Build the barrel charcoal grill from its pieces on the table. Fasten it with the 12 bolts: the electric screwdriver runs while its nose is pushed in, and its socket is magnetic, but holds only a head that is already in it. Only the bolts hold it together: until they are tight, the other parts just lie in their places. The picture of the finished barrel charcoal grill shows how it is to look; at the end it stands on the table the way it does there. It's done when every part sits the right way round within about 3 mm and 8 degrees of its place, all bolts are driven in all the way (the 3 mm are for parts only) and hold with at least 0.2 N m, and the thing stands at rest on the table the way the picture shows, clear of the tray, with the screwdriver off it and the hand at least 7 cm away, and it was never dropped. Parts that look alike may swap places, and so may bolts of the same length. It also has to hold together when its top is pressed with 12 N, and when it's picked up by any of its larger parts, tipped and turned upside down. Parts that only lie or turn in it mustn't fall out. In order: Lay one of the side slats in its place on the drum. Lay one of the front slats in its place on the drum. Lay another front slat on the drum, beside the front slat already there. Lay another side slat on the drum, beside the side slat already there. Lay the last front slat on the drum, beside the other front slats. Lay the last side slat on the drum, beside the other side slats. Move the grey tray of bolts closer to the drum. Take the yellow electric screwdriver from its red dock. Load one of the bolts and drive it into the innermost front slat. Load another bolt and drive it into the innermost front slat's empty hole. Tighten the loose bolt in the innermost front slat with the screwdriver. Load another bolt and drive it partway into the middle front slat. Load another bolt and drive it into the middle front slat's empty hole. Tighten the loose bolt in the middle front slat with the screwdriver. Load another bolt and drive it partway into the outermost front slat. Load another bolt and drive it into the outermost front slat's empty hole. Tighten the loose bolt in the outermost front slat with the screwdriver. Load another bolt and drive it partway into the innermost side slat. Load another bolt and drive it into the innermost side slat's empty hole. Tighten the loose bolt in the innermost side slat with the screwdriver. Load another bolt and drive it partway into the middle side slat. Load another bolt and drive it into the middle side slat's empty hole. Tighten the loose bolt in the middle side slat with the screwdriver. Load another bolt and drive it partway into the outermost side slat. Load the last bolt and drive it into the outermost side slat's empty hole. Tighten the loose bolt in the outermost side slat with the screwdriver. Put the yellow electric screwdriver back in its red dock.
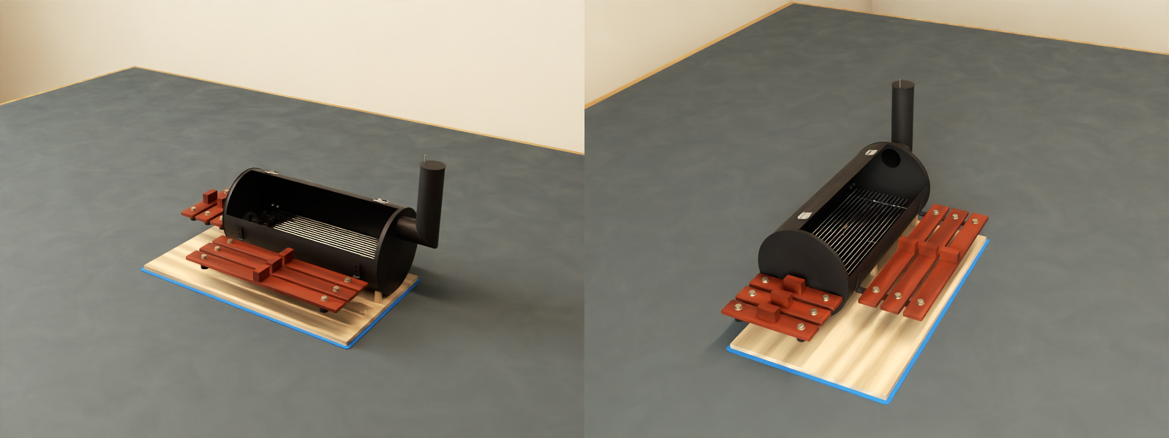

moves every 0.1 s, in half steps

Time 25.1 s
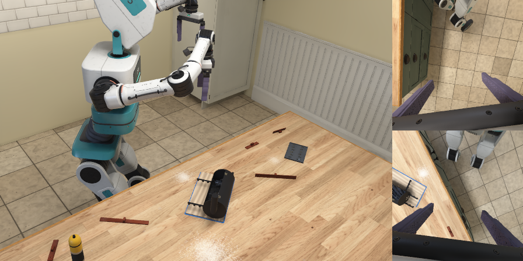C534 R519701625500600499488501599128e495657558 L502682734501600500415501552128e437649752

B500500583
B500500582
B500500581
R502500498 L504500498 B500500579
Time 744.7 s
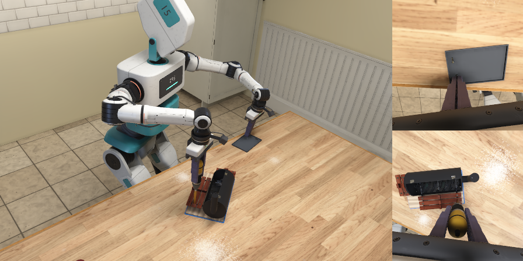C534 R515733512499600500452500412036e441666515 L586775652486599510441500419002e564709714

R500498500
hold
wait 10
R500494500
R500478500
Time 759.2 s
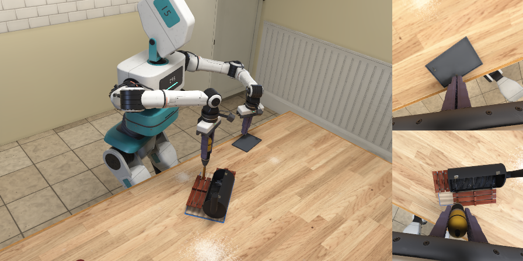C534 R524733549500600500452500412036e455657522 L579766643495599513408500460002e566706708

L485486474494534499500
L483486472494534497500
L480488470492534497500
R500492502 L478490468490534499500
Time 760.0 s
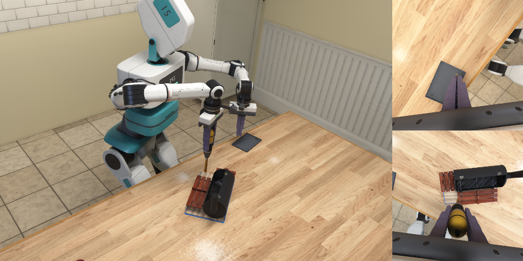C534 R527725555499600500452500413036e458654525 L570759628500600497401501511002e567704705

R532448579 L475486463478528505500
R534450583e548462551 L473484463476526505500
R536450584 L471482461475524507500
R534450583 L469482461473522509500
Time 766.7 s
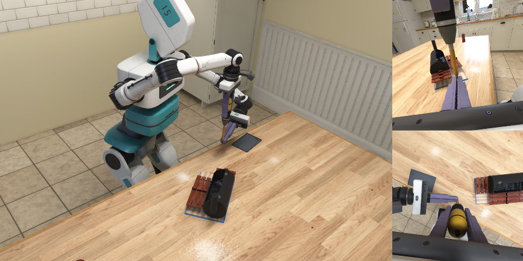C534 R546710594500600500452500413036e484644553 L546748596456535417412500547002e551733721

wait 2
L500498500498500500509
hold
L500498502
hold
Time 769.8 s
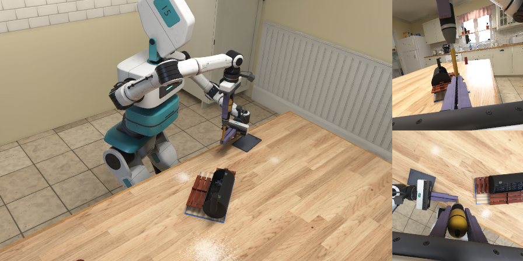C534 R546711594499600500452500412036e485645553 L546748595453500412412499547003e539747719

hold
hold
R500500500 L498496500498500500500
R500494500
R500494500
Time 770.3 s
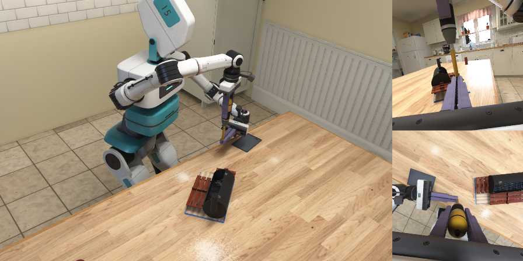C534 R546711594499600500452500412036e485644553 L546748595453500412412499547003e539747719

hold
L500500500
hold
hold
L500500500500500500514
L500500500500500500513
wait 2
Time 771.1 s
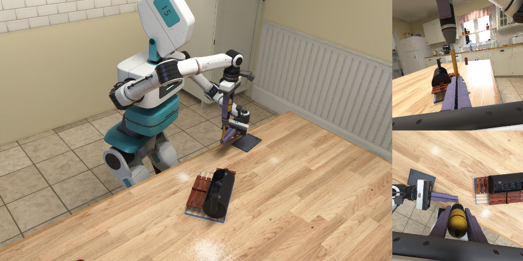C534 R546711594499600500452499412036e484644553 L546748595453500412412499547003e539747719

hold
hold
hold
hold
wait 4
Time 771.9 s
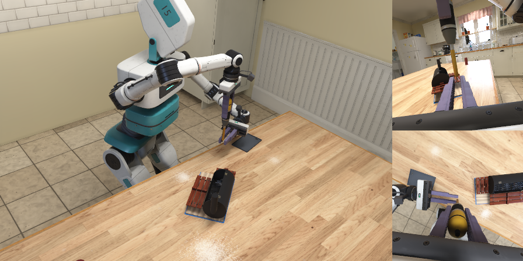C534 R546711594500600500452500412036e484644553 L546748595453499412412499547016e539747719

hold
hold
hold
hold
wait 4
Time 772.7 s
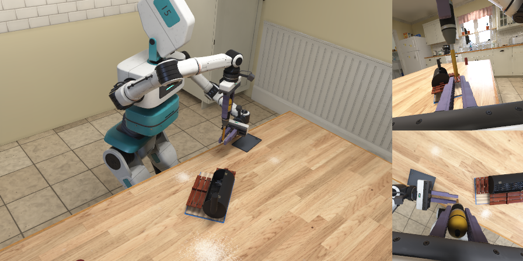C534 R546711594500600500452500412036e484644553 L546748595453499412412499547016e539747719

hold
hold
hold
hold
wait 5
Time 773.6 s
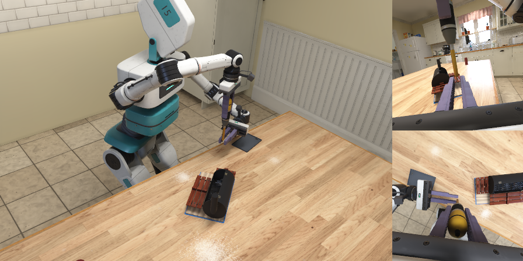C534 R546711594500600500452500412036e484644553 L546748595453499412412499547016e539747719

R500492500
R498484500e495490507
R496476497
R495470493
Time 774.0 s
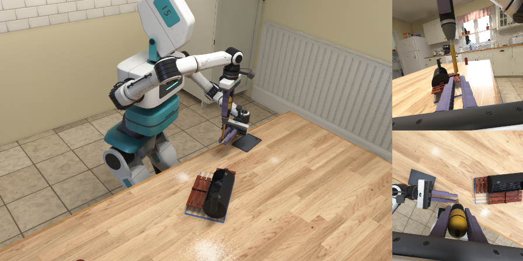C534 R546708594500600500452499412036e483643554 L546748595453499412412499547016e539747719

R490478481 L502502504504502498500
R480492466 L509504509511504495500
R468508447 L514508514517510490500
R456520435 L515508520520516485500
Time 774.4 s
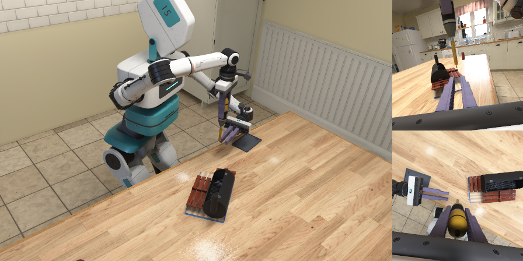C534 R540708585500600500452500413036e478642547 L548749598448510415415500552016e543744719

R449526430 L519510526524518483500
R447528428 L521512526526520483500
R447530428e441514447 L523512525524520483500
R449528428 L523510525522520483500
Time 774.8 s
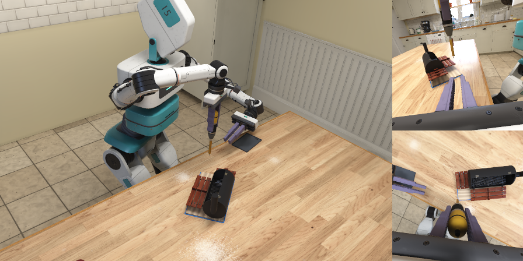C534 R529715569500600500452500412036e465646534 L553751603439532427423500564016e552735715

R449526428 L521510526522522481500
R451528427 L519512524520522480495
R458530439 L519512522520522480500
R468530451 L521512526518524480500
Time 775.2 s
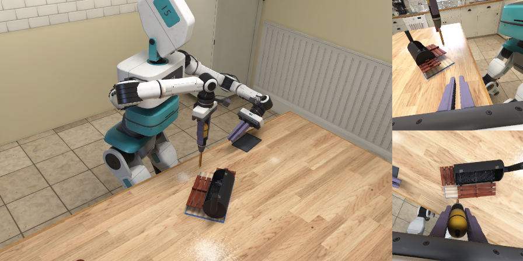C534 R520721556500600500452500412036e452652524 L557753608435549442433500575011e559727708

R480530468 L523510527517524478500
R492530487e491508493 L525512527515522478500
R498520498 L525512527515524478500
R500506500 L525512527513524476500
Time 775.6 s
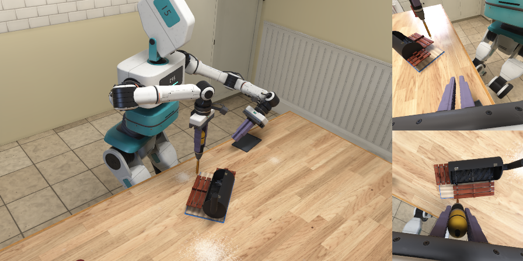C534 R517727551499600500452500412036e449655521 L563756614436568463450500587011e563720701

L523510527511524476500
L521510528511524476500
L523510527511526476500
L523512525509526477500
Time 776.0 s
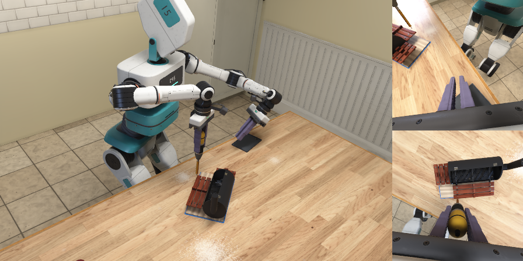C534 R517727551499600500452500412036e449655521 L568758620444581481468500595011e565715696

L525512523507526475500
L527510525505526475500e508474497
L527510525505526475500e508466503
L529510525503526475500
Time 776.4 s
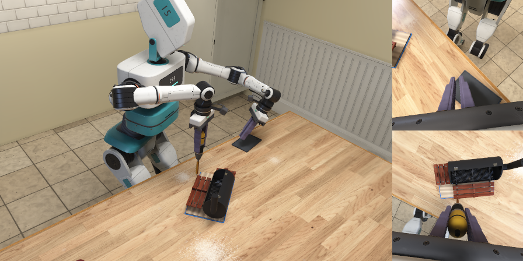C534 R517727551499600500452500412036e449655521 L574761625458590494487500599011e567709695

L529508525501526478500
L527510523501526478497
L529508521501526476505
L531506520499526476500
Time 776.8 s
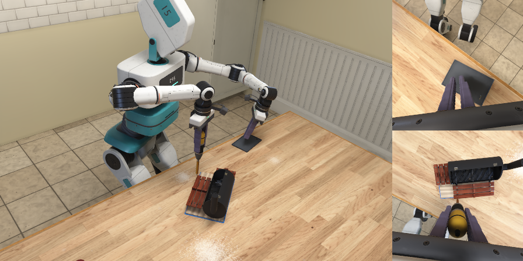C534 R517727551499600500452500412036e449655521 L580763630474597502507500600011e567706697

L531508522497528478500
L531508520496528480500
L530508519496528480500
L528508517495528478500
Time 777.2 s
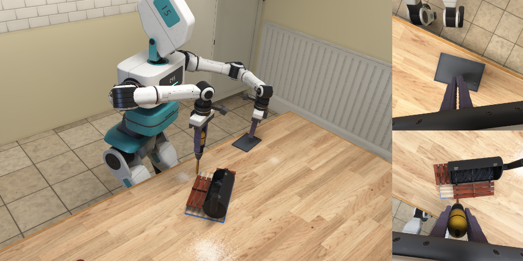C534 R517727551499600500452500412036e449655521 L587765635490600502529500596006e567705702

L526508517493528479500
L526508517492528481500
L526508517492528483500
L528510517492530485500
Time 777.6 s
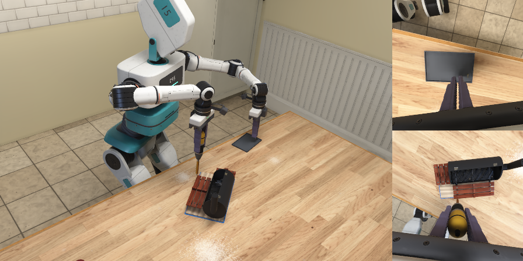C534 R517727551499600500452500412036e449655521 L593767639505600497549500587006e566705711

L528510519490530485500
L528510519490530487500
L522512515493524491500
L511518511495514495500
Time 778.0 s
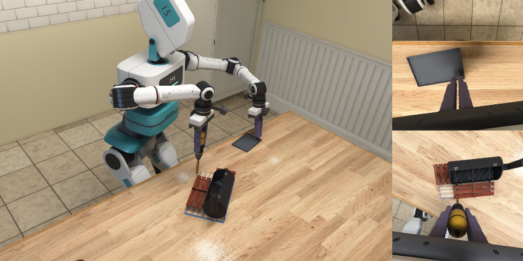C534 R517727551499600500452500412036e449655521 L598770643512599489566500575006e563706719

L503514506498506498500
L500506502
L500502500500500500500
hold
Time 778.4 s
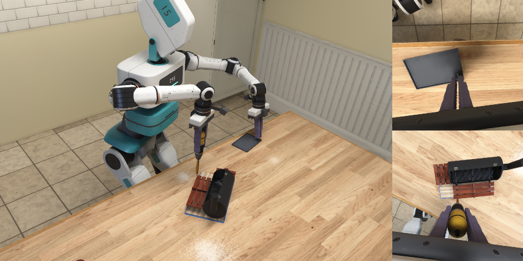C534 R517727551499600500452500412036e449655521 L598771643512599488567500574006e563706720

hold
hold
hold
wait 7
L502498500
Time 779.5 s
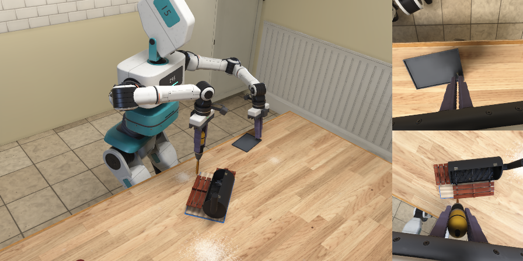C534 R517727551499600500452500412036e449655521 L598771643512599488567500574006e563706720

hold
hold
hold
hold
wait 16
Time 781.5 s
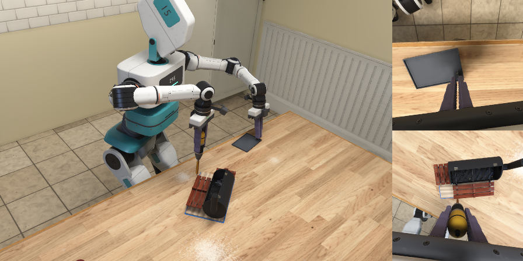C534 R517727551499600500452500412036e449655521 L599771643512599488567500574006e563706720

hold
R506502499 L502506500
R512506497 L502510500
R511508495 L502514500
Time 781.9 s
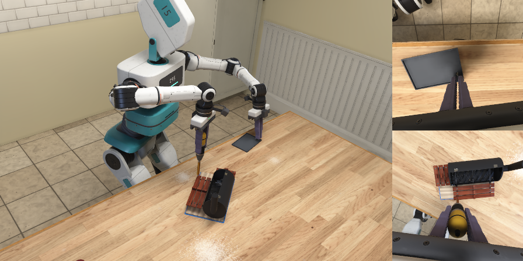C534 R518728551499600500452500412036e450655521 L599772643512599488567501574006e563707720

R508508497 L502512500
R502506500 L502508500
hold
R500498500
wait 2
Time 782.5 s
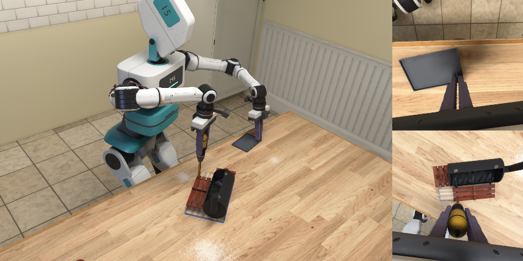C534 R519730550499600500452500412036e451656521 L599774643512599488567500574006e563707720

R500498500
R500502500 L500500502
R500506500 L502502502
hold
L500502500
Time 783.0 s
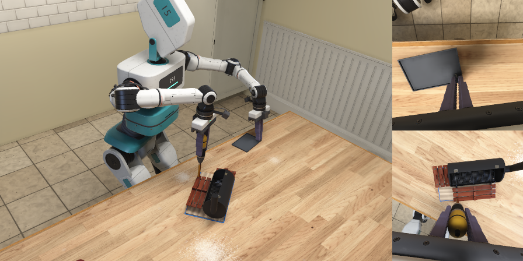C534 R519731550499600500452500412036e451656521 L600774643512599488567500574006e563707720

L500502498
hold
L498502498
hold
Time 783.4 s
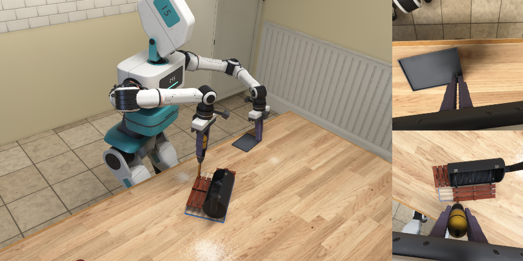C534 R519731550499600500452500412036e451656521 L600774643512599488567500574006e563708719

L498502498
L498502496
hold
L498500498
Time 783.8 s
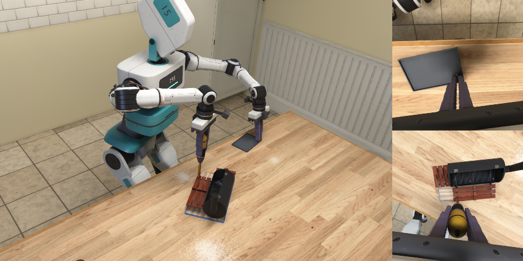C534 R519731550499600500452500412036e451656521 L599774642512599489567500574006e563708719

L498502500
hold
L500506502
R500498500
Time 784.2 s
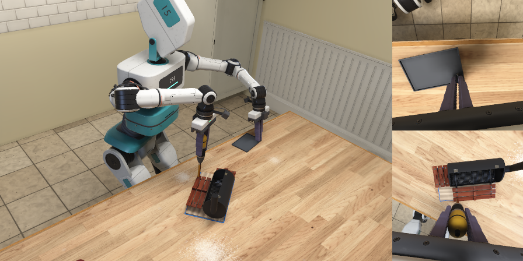C534 R519731550500600500452500412036e451656521 L599775642512599488567500574006e563708719

hold
hold
hold
hold
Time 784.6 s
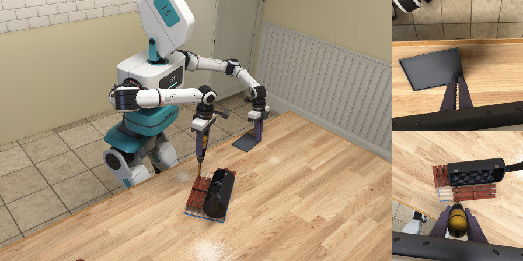C534 R519731550500600500452500412036e451656521 L599775642512599488567500574006e563708719

L500506502500500500494
R500498500
R500500500 L500504500
R498502500
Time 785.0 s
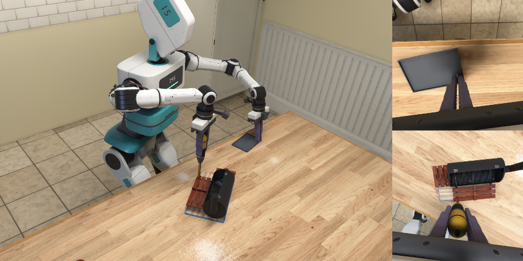C534 R519731550500600500452500412036e451656521 L599775643513599488567500574002e563708720

R498504500
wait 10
R500500500
hold
R500500500
hold
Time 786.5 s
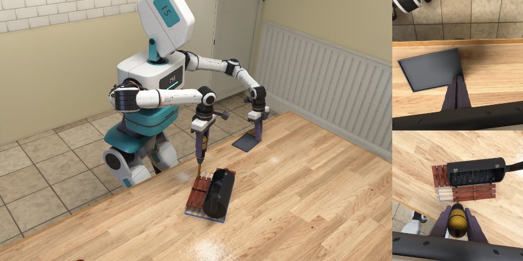C534 R519732550500600500452500412036e451657521 L599775642512599488567500574002e563708720

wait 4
R498502500
hold
R498504498
R500504496
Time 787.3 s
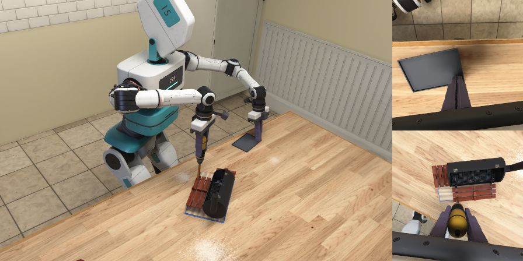C534 R519732550500600500452500412036e451657521 L599775642512599488567500574002e563708720

R502504496
R504502498
R504502502
R502502504
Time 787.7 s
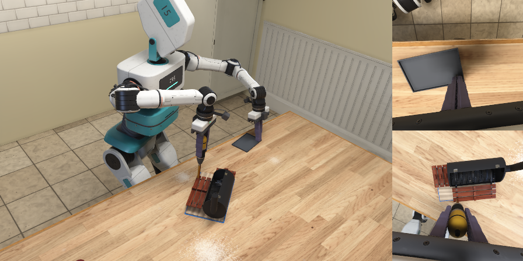C534 R519732550499600500452499412036e451657521 L599775642512599488567500574002e563708719

R500502504
R498502504
R496502502
R496502498
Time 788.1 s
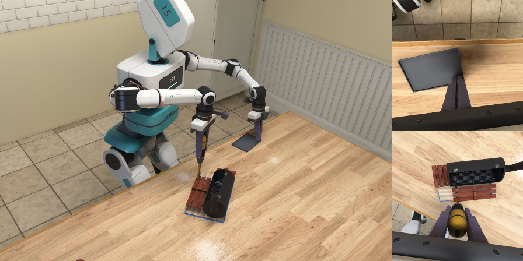C534 R519732551500600499452499412036e451657521 L599775642512599488567500574002e563708719

R498500496
R500500496
R503502496
R504500498
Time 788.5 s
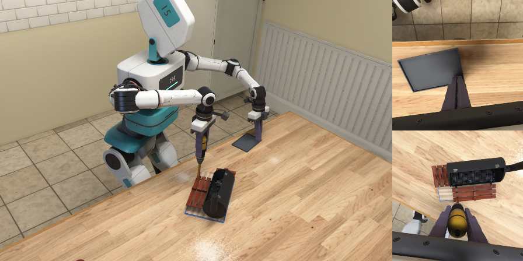C534 R519732550499600501452500412036e451657520 L599775642512599488567500574002e563708720

R502500502
hold
hold
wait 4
R500502500
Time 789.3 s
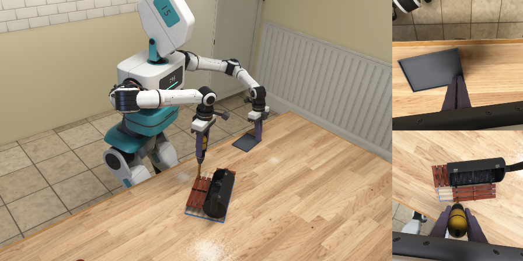C534 R519732550499600500452500412036e451657521 L599775642512599488567500574002e563708720

R502506502
R502508502
R502508502
hold
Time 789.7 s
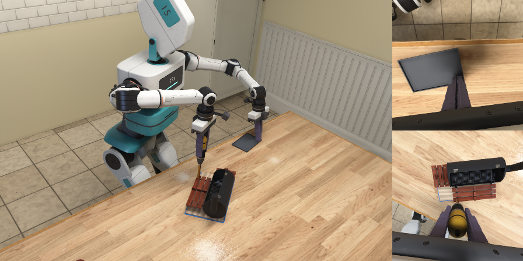C534 R519733550499600499452499412036e452657521 L599775642512599488567500574002e563708719

R500508500
hold
hold
hold
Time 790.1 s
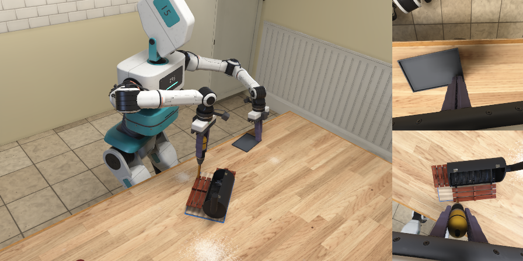C534 R519733550499600500452499412036e452657521 L599775642512599488567500574002e563708719

hold
hold
hold
hold
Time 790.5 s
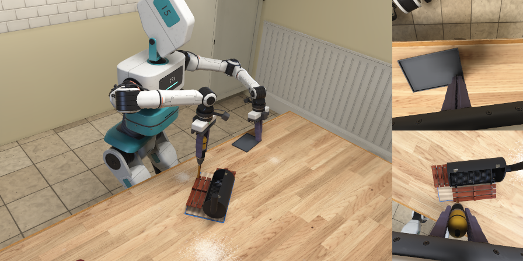C534 R519733550499600500452499412036e452657521 L599775642512599488567500574002e563708719

hold
hold
hold
hold
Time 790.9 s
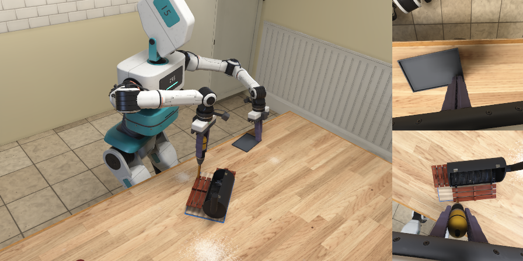C534 R519733550499600500452499412036e452657521 L599775642512599488567500574002e563708719

hold
R500500500
R500494500
hold
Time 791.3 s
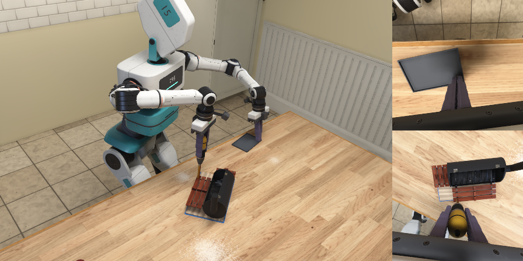C534 R519732550499600500452499412036e452657521 L599775642512599488567500574002e563708720

hold
hold
hold
hold
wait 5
